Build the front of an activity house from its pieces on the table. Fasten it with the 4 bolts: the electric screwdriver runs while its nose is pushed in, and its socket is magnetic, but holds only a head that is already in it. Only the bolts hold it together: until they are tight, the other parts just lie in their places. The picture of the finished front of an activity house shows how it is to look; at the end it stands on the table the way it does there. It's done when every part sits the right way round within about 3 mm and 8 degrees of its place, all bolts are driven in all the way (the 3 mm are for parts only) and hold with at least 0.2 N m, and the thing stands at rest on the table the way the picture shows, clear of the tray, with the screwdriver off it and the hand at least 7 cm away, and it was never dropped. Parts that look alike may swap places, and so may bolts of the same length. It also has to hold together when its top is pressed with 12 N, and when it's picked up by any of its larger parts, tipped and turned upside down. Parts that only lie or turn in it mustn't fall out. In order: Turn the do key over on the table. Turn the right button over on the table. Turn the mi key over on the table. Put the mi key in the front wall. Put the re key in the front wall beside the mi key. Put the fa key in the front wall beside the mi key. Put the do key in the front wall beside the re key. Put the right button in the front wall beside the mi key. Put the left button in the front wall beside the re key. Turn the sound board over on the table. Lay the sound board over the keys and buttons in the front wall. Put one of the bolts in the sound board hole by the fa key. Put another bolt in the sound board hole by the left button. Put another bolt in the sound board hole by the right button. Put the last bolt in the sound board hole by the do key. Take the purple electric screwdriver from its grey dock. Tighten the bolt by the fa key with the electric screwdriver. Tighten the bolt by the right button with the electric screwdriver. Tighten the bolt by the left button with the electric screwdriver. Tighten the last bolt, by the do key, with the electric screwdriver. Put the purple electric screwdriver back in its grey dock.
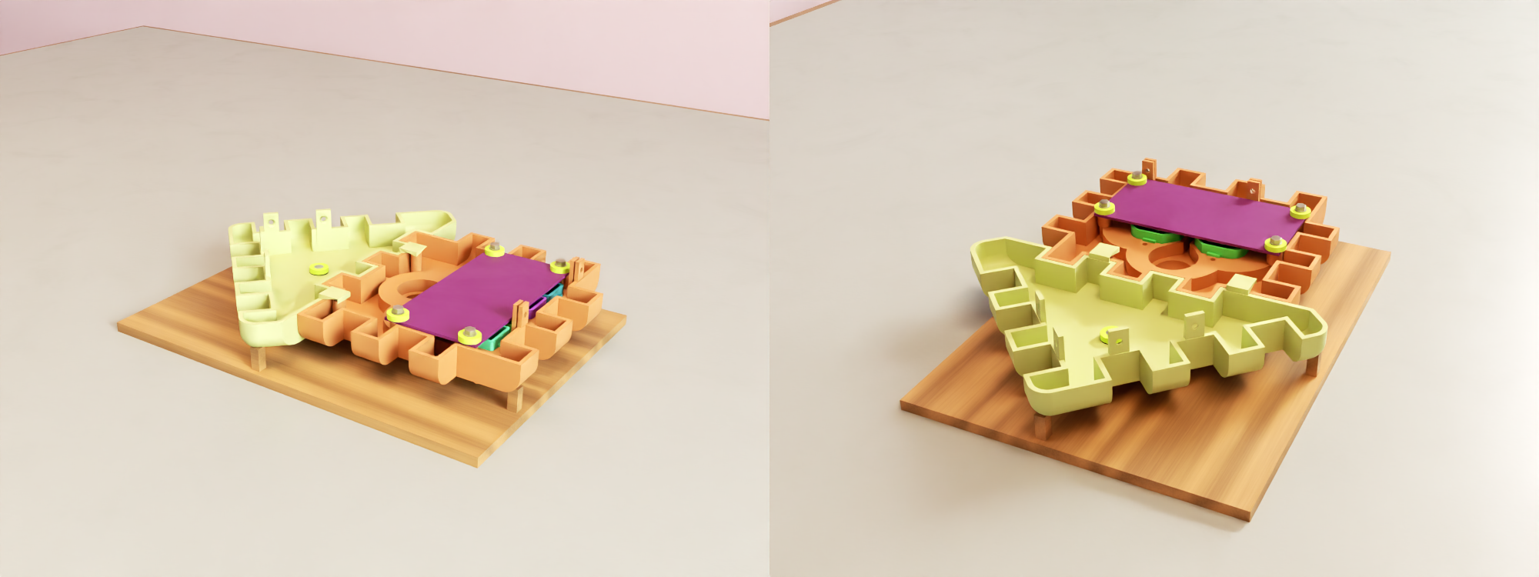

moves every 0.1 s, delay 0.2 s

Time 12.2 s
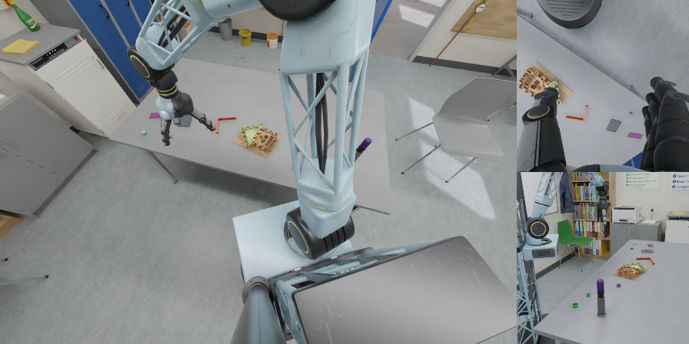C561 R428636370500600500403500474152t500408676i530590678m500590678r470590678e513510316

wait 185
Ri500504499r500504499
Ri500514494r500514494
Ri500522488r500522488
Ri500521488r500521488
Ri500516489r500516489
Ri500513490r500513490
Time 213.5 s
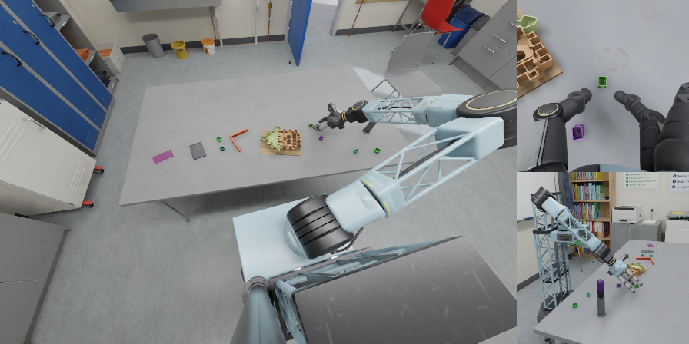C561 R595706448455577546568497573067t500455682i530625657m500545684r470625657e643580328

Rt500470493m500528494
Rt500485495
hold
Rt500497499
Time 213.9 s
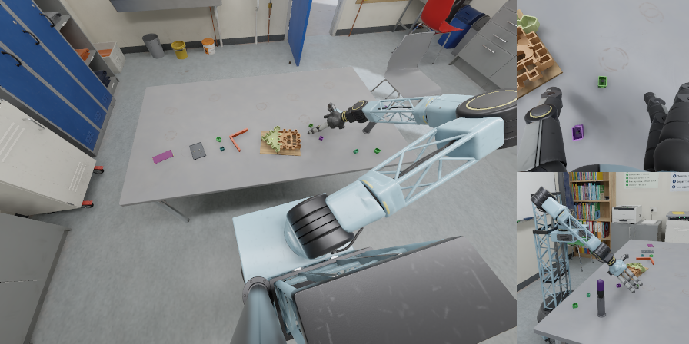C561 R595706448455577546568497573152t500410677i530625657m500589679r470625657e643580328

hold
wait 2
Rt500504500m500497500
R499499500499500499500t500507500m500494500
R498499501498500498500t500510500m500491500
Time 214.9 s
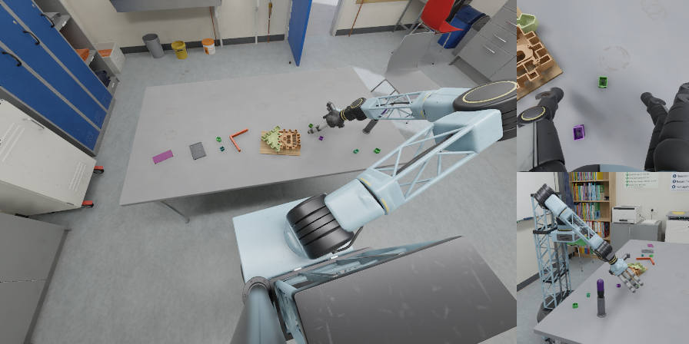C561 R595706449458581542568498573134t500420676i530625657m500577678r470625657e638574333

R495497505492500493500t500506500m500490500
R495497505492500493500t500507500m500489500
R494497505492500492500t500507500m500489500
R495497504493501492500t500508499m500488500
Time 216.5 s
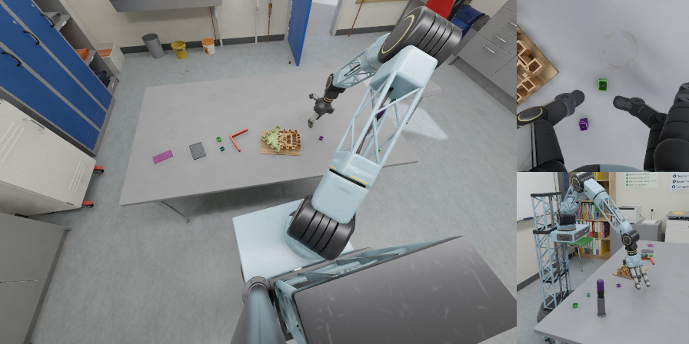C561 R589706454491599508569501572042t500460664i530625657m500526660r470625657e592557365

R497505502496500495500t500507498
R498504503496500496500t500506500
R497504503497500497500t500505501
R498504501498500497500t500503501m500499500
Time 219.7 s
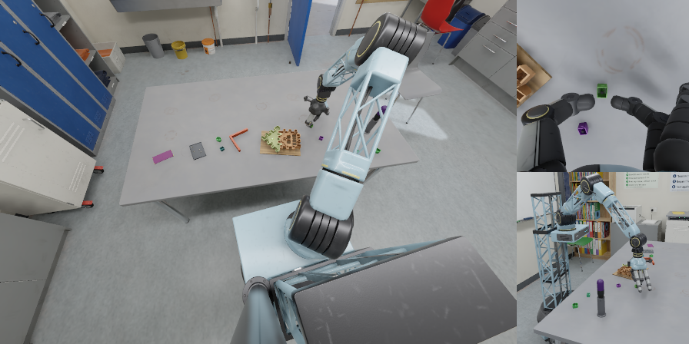C561 R587713456500600500570500571025t500475658i530625657m500523660r470625657e582562374

R499507500
R499503500
hold
hold
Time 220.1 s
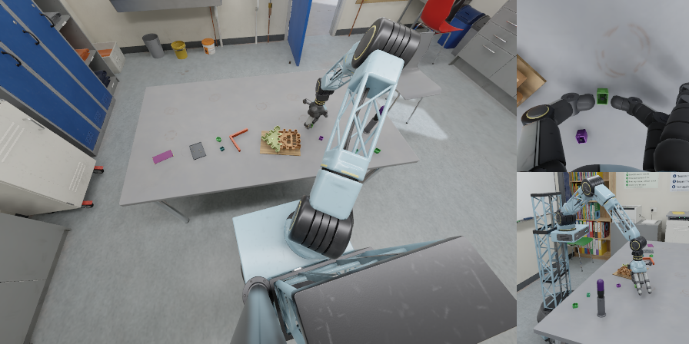C561 R587717456500600500570500571025t500475658i530625657m500523660r470625657e582565375

R500500499t500505500m500497500
Rt500506500m500495500
Rt500506500m500495500
Rm500495500
Rt500503500m500495500
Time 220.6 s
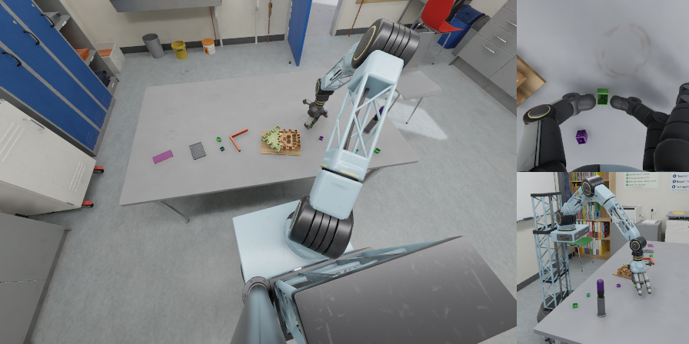C561 R587717456500600500570500571018t500479658i530625657m500520660r470625657e582565375

Rt500498500m500498500
Rt500499499i500498502m500497498r500499501
Rt500501498i500493506m500496497r500495504
Rr500492507
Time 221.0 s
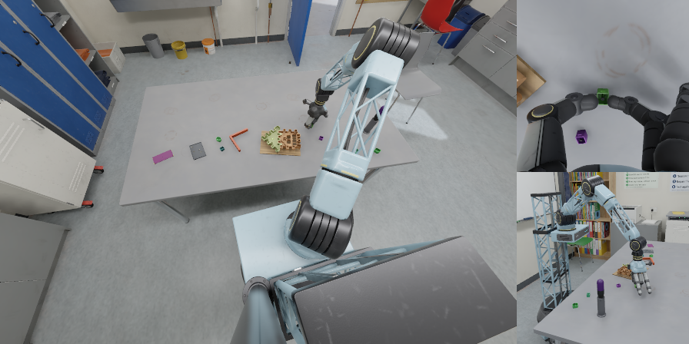C561 R587717456500600500570500571014t500480658i530625657m500517660r470625657e582565375

Rt500503499i500493506m500496499r500492507
Rt500504499i500492506r500492506
Ri500492506m500495499r500493506
Ri500492506r500494505
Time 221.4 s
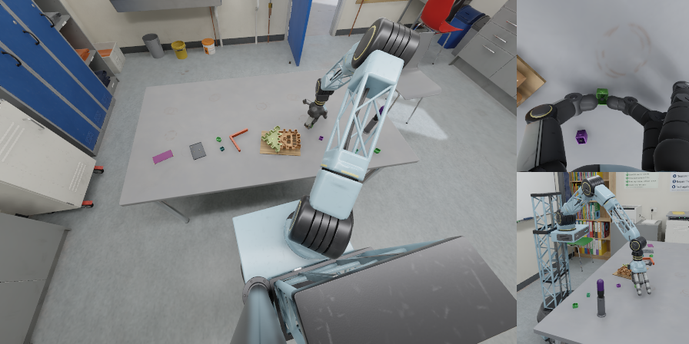C561 R587717456500600500570500571013t500480657i530617664m500516659r470616664e582565375

Ri500492505m500495498r500492505
Rt500504498r500494504
Ri500497502r500497502
Ri500496502
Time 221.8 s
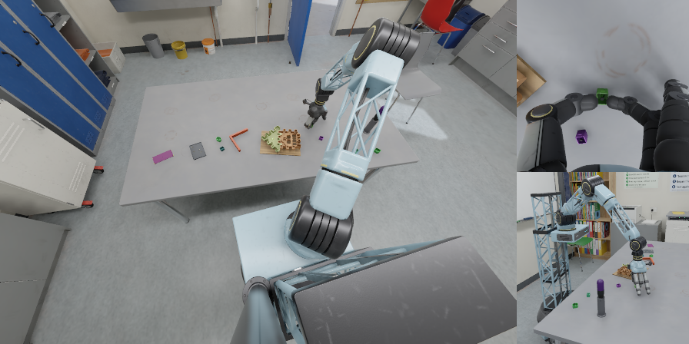C561 R587717456500600500570500571012t500480658i530606671m500516660r470605672e582564375

Ri500495503
Ri500497502
R500500500i500497502
R500498500i500498501
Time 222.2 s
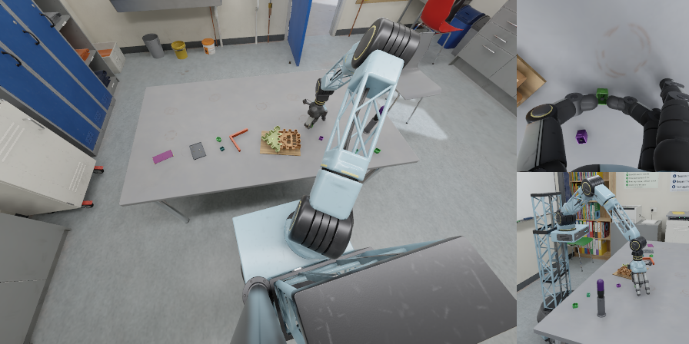C561 R587717456500600500570500571012t500480658i530602673m500516660r470605672e582564375

R500495500500498500500i500500499
R498491498500493500500i500501499
R496487496499487500500i500499500
R492485494498479499500i500496502
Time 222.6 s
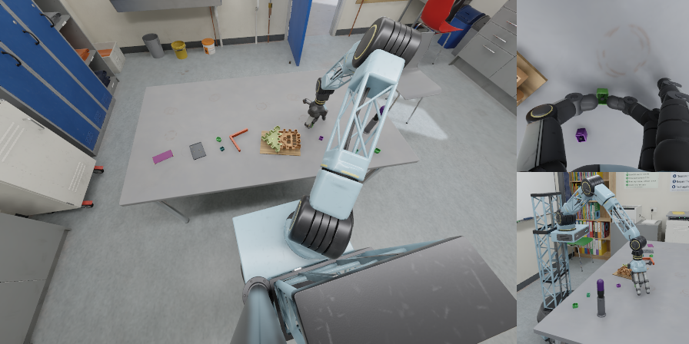C561 R587715455500600500567500575012t500480658i530601673m500516660r470605672e582563374

R491486492497472499500
R490487490496468499500i500496502e507493492
R491488490496466499500i500497501
R490488490496466500500
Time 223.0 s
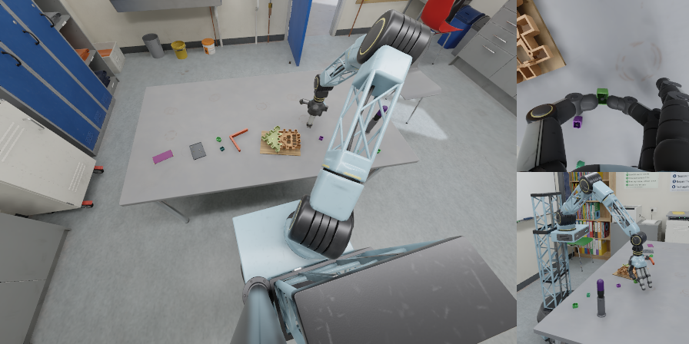C561 R583709452502600496533503594012t500480658i530598675m500516660r470605672e584559371

R489489490496466500500i500498501
R490489491495466501500
R490488492495466501500e509498494
R490489491495466501500
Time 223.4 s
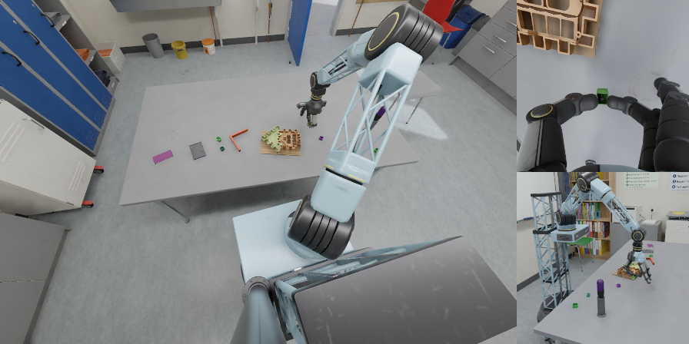C561 R579703448505600493481508598012t500480658i530595676m500516660r470605672e586556368

R490490490494467501500
R489491490494467502500
R489492490494466502500e509501496
R490494489494466503500
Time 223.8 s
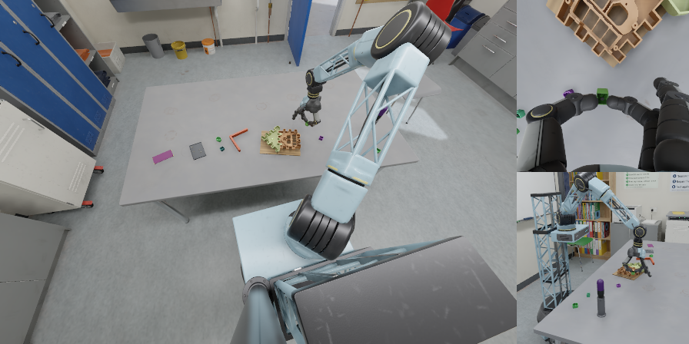C561 R574699443508599488435514574012t500480658i530595677m500516660r470605672e589555366

R489496490494467503500
R489498490493467503500
R488498489493467504500
R488500488493467504500
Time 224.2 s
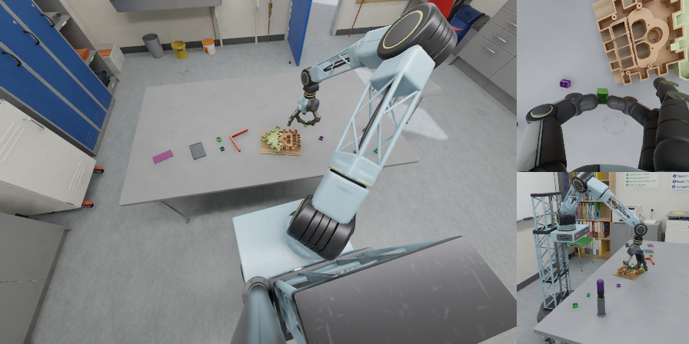C561 R570697439511598484406515531012t500480658i530595677m500516660r470605672e592556365

R489502489493467504500e508509502
R489503490492467505500
R490503489492467505500m500495498
R489503489492467505500
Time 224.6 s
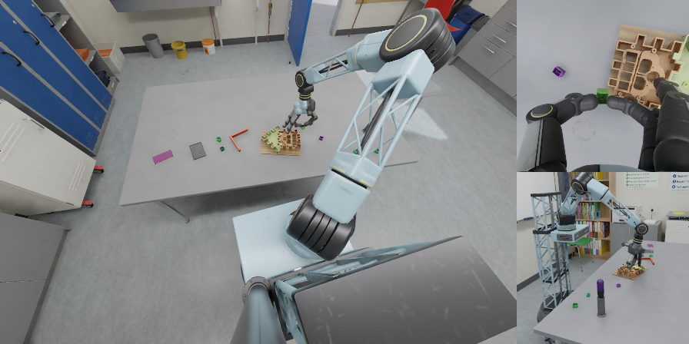C561 R565697434513597480403509479012t500480658i530595677m500516660r470605672e595560365

R489502490492467506500e507511503
R490502490492468506500
R491503490491468506500
R490503490491468507500e507513504
